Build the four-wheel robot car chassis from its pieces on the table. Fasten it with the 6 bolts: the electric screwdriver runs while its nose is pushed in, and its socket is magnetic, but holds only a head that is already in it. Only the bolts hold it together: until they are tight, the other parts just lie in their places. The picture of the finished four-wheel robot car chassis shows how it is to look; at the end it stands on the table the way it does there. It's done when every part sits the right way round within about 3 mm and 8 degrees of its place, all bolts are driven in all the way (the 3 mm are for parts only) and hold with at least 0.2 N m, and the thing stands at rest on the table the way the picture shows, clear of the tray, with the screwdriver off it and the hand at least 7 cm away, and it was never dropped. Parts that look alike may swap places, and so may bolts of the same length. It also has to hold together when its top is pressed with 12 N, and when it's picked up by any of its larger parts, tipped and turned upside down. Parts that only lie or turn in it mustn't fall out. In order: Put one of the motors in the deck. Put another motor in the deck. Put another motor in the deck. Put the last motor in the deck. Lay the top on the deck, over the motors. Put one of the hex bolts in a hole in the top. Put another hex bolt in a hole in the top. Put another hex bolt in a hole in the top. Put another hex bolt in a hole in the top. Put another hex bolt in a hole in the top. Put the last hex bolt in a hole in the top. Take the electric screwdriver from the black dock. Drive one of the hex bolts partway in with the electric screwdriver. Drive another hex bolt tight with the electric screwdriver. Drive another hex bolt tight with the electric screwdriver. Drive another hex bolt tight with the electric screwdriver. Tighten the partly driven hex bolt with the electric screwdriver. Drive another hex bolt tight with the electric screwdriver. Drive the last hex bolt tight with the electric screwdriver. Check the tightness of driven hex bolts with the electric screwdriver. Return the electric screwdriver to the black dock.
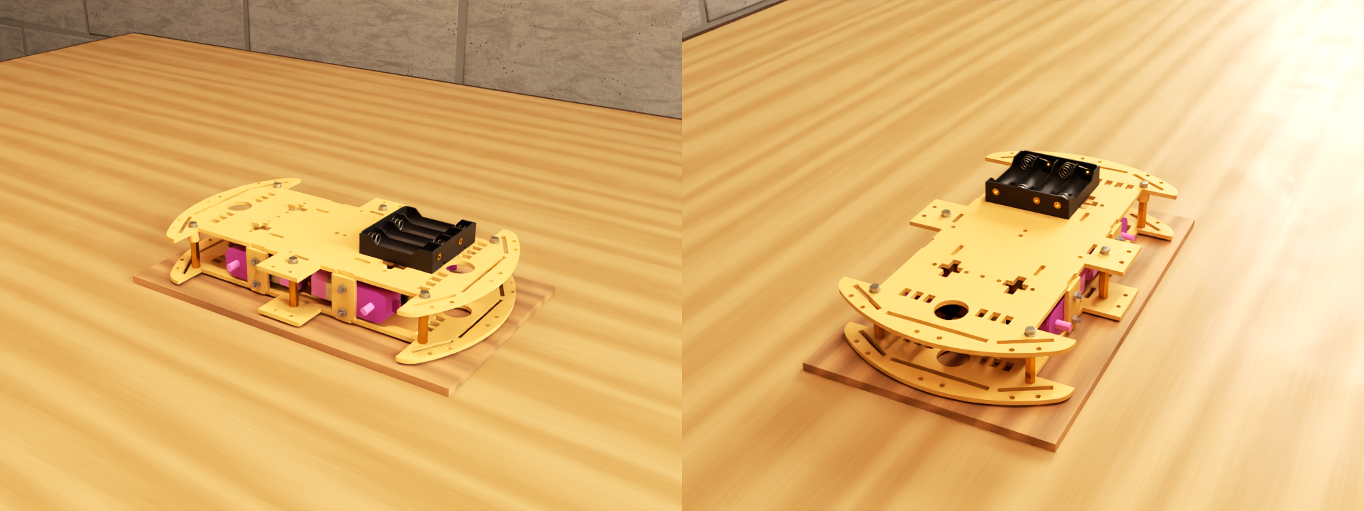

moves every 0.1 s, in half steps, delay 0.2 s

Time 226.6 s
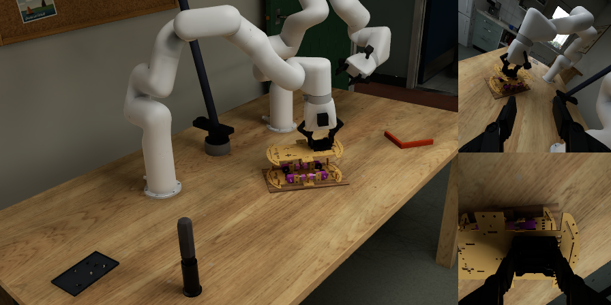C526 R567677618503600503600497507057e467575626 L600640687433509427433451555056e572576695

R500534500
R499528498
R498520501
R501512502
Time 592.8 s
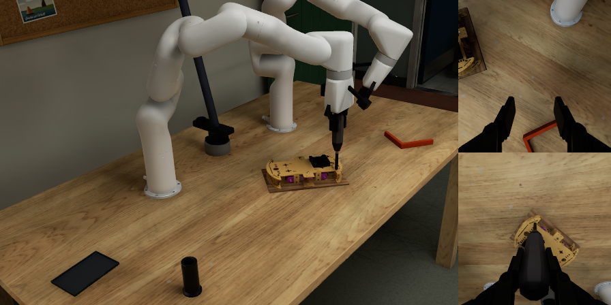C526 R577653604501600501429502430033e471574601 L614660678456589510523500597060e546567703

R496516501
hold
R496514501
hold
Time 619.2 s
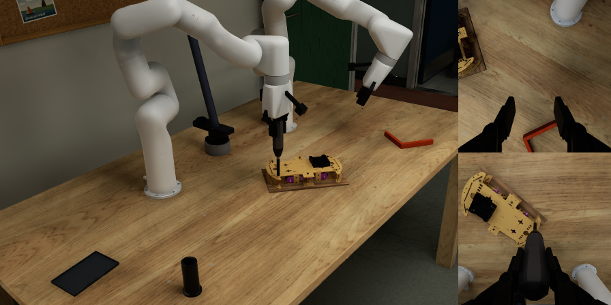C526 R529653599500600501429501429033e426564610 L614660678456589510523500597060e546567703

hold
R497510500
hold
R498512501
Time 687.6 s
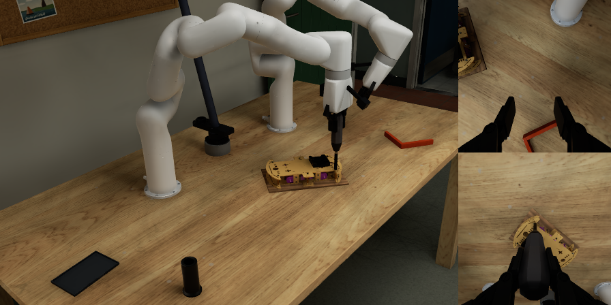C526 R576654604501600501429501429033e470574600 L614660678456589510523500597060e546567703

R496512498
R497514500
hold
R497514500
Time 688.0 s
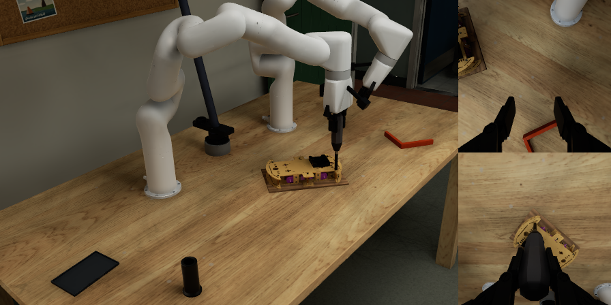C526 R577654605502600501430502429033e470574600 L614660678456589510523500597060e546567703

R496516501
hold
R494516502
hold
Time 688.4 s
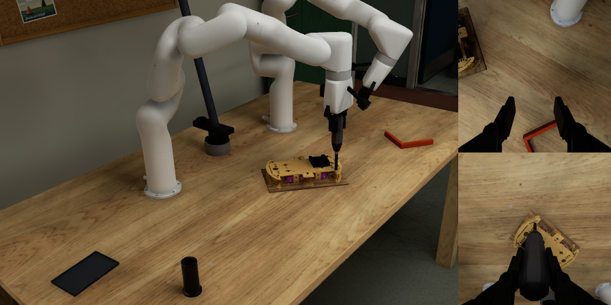C526 R577654605502600501429502429033e470574600 L614660678456589510523500597060e546567703

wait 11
R494514499
R496508501
R497502500500498503500
R498500501
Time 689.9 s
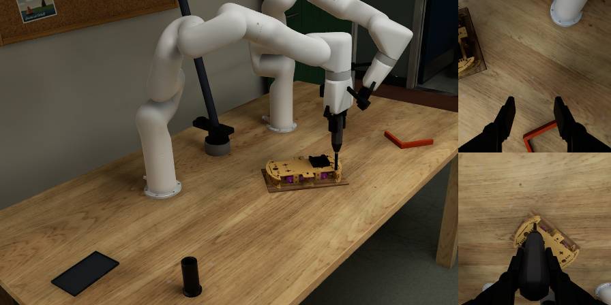C526 R577654605502600501429502429033e470574600 L614660678456589510523500597060e546567703

R498500501500498503500
R500500500501496502500
R500498500501494502500
R498496501
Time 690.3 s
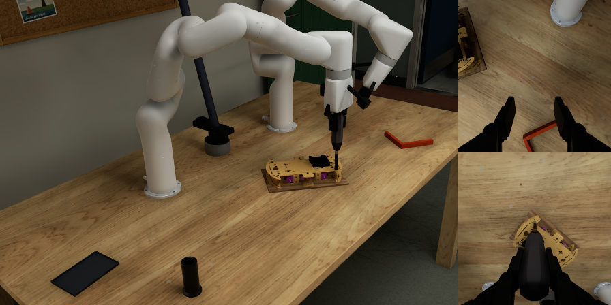C526 R577653605502600501430502428033e470574600 L614660678456589510523500597060e546567703

R498494501
R498494501500498503500
R500492500
R500492500501496502500
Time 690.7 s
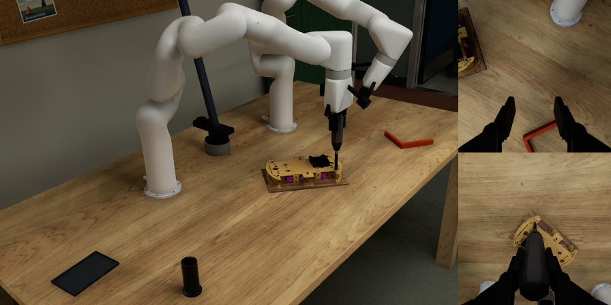C526 R577653605502600501432502427033e470574600 L614660678456589510523500597060e546567703

R500490500
hold
R500490500500498500500
R500496500
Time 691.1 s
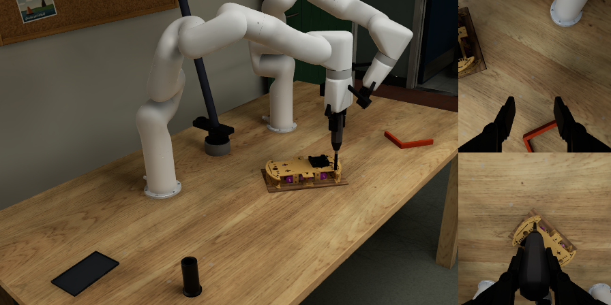C526 R577653605501600501434502425033e470574600 L614660678456589510523500597060e546567703

hold
hold
hold
hold
hold
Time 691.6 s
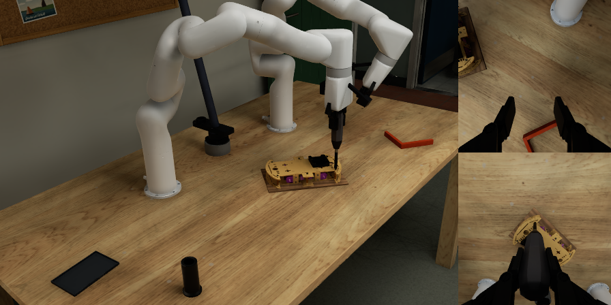C526 R577652605501600501434501424033e470574600 L614660678456589510523500597060e546567703

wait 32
R500490500
R502476499
R502454499
R499438498
R485432484
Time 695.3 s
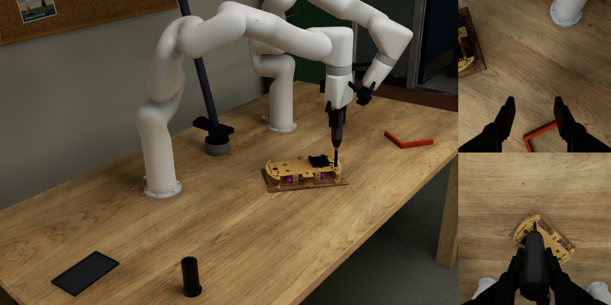C526 R577648605501600501434501425033e470574600 L614660678456589510523500597060e546567703

R465438461
R447452435
R434470422
R427486417
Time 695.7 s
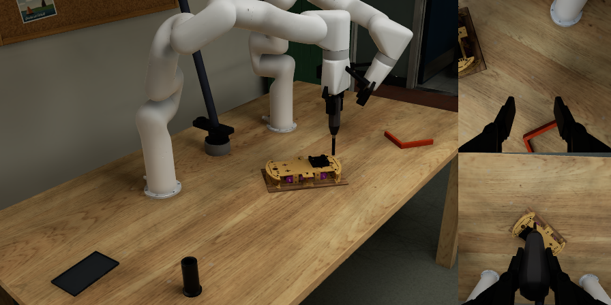C526 R572636599502600501434502425033e466572600 L614660678456589510523500597060e546567703

R427492415
R423496416
R423494416
R427494420
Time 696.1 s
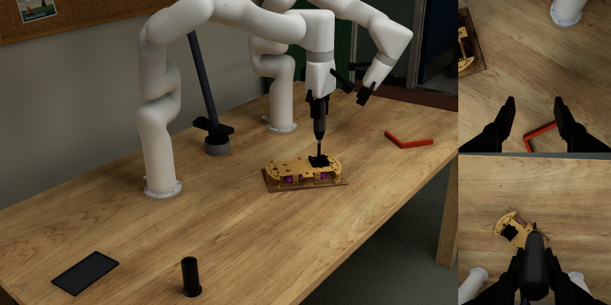C526 R557634582501600501435502424033e453566600 L614660678456589510523500597060e546567703

R426492416
R426494413
R427494415
R427494415
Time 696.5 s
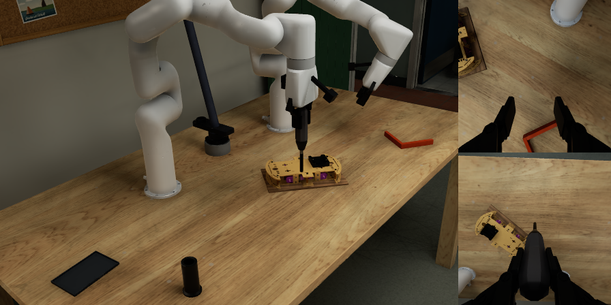C526 R541633565501600501434502425033e442564602 L614660678456589510523500597060e546567703

R428496419
R428496422
R424498417
R425494414
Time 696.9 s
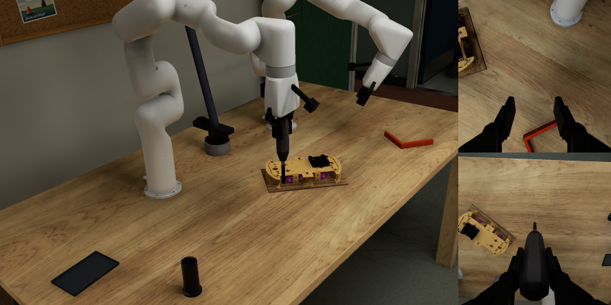C526 R526632548501600501435502424033e436563603 L614660678456589510523500597060e546567703

R424494417
R426492419
R422492414
R427494417
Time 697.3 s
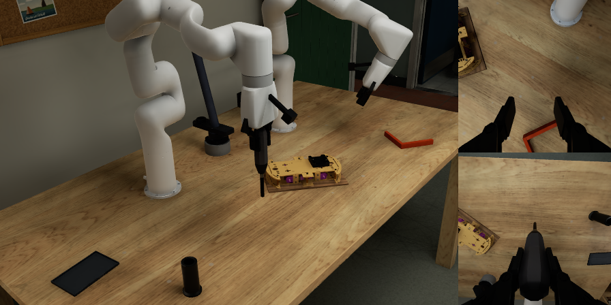C526 R508631528501600501434501424033e432563603 L614660678456589510523500597060e546567703

R424496417
R427494417
R427494417
R427496417
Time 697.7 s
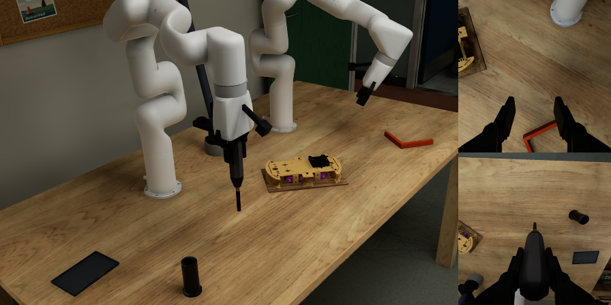C526 R492631510501600501434502424033e434563599 L614660678456589510523500597060e546567703

R426494419
R430494421
R432494424
R443498433
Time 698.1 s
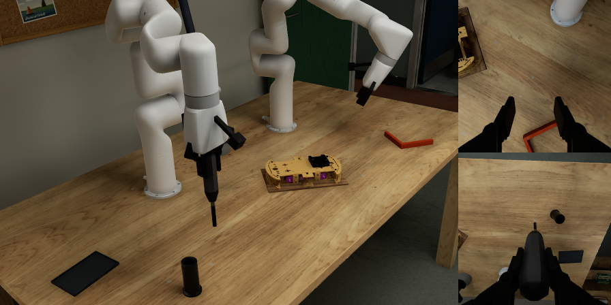C526 R477630493501600501434502424033e437565592 L614660678456589510523500597060e546567703

R454502444
R470510460
R479518471
R487522485
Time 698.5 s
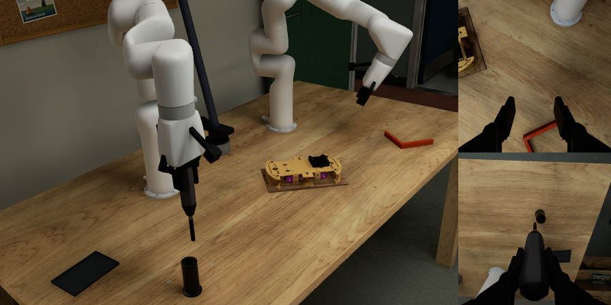C526 R467631482501600502434502424033e441567584 L614660678456589510523500597060e546567703

R495522494
R500518500
R500514500
R501506502
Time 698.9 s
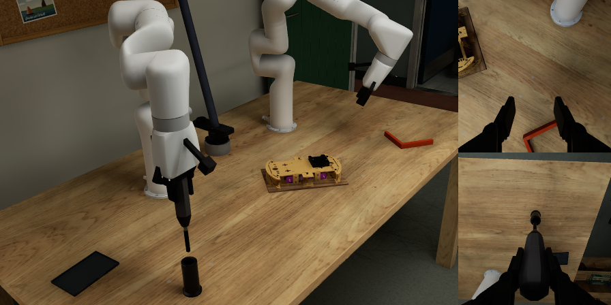C526 R466635479501600501434502425033e441567583 L614660678456589510523500597060e546567703

hold
R500498500500498500500
hold
hold
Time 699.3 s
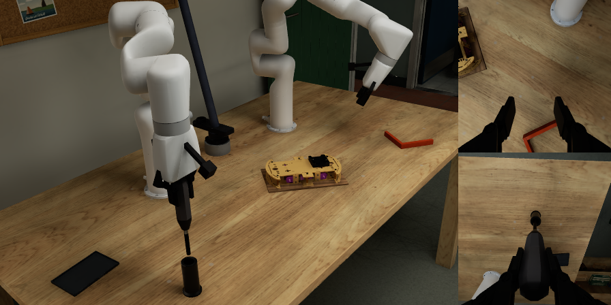C526 R466637480501600501435502424033e441567583 L614660678456589510523500597060e546567703

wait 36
R500502500
R500514500
R500530500
R500546500
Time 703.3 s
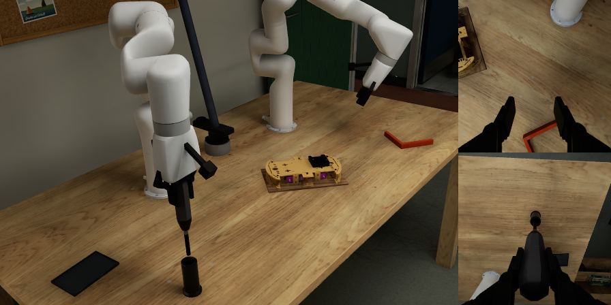C526 R466638479501600501435501424033e442567583 L614660678456589510523500597060e546567703

R498552501
R498558501
R498556501
R501548502
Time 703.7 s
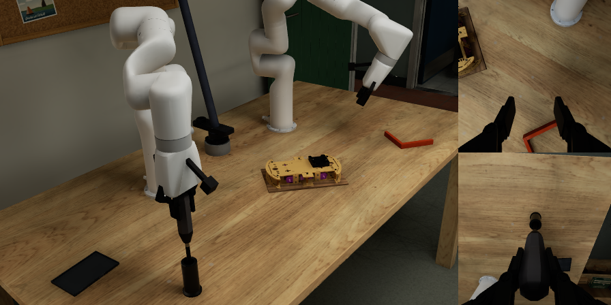C526 R465649479501600501435502424033e442568581 L614660678456589510523500597060e546567703

R502534499
R502530499
R501524502
R500516500
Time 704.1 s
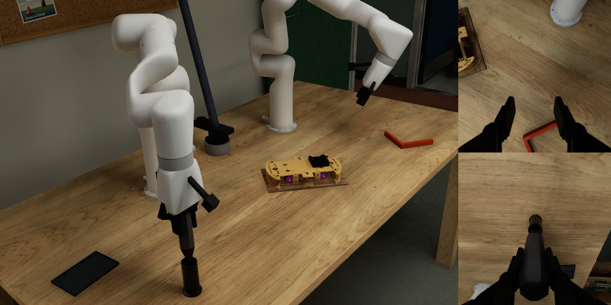C526 R466659480501600502435502424033e444569579 L614660678456589510523500597060e546567703

R500512500
R500510500
R502506499
R503504500
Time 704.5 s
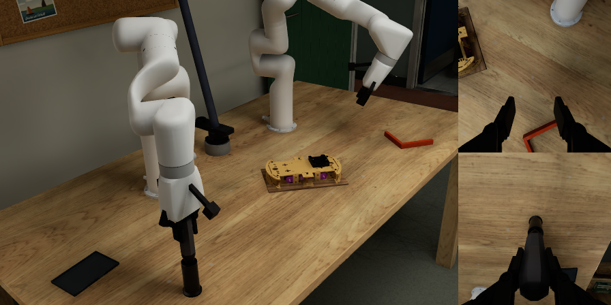C526 R466662480501600501435501424033e444569579 L614660678456589510523500597060e546567703

R501504502
R501502502
hold
hold
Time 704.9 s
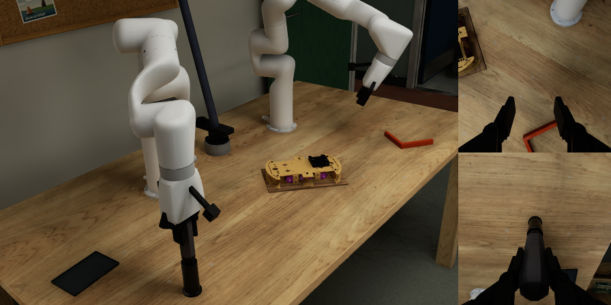C526 R466663479501600501435501424033e444569578 L614660678456589510523500597060e546567703

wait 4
R501502502500500500525
hold
hold
R500500500502500499500
hold
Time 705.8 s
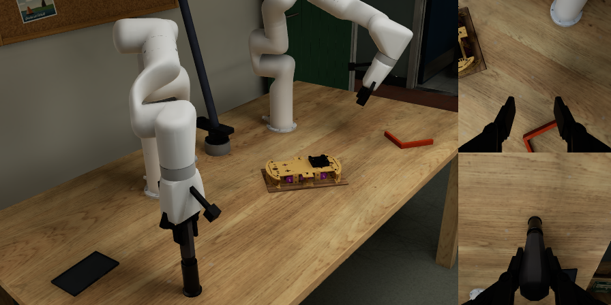C526 R466663480500600501435501424042e444569579 L614660678456589510523500597060e546567703

hold
hold
R498488501
R500472500
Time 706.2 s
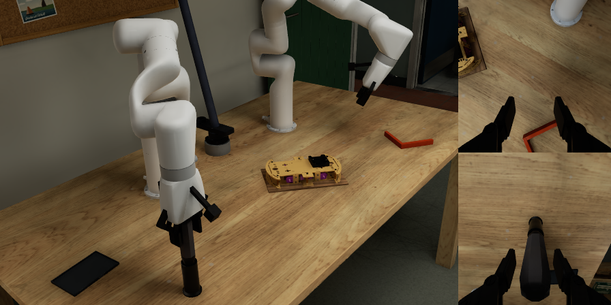C526 R466663480501600501435501424058e445569578 L614660678456589510523500597060e546567703

R500452497
R500442500
R497434500
R499432498
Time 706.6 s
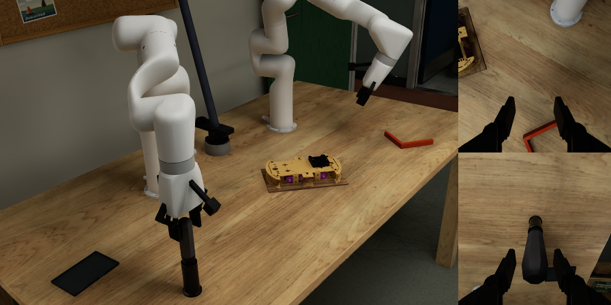C526 R466658479501600501435501424058e444569580 L614660678456589510523500597060e546567703

R498448501
R500460500
R502476499
R502490499
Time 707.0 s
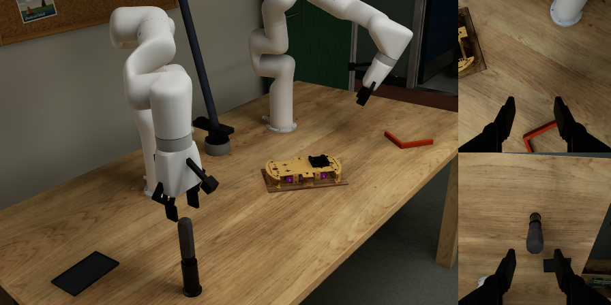C526 R466645480501600501435501424058e442568582 L614660678456589510523500597060e546567703

hold
R500500500
hold
hold
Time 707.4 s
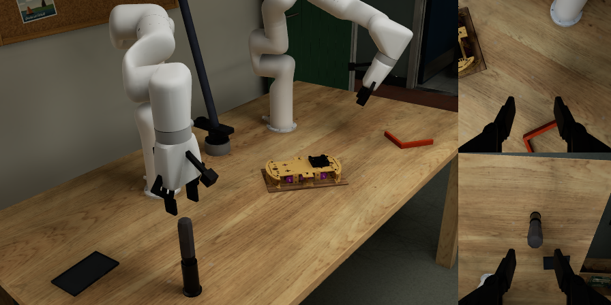C526 R466642479501600501435501424058e442568582 L614660678456589510523500597060e546567703

hold
hold
hold
hold
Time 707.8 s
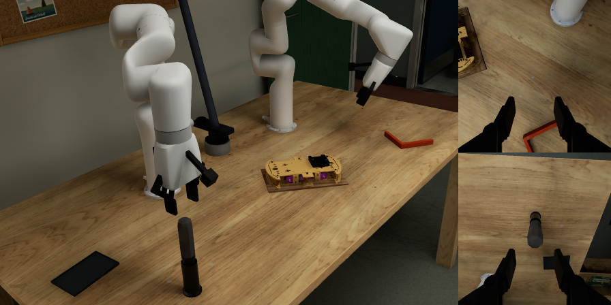C526 R466642479501600501435501424058e442568582 L614660678456589510523500597060e546567703

hold
hold
hold
hold
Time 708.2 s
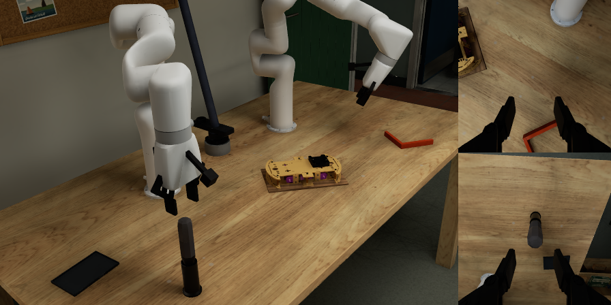C526 R466642479501600501435501424058e442568582 L614660678456589510523500597060e546567703

done
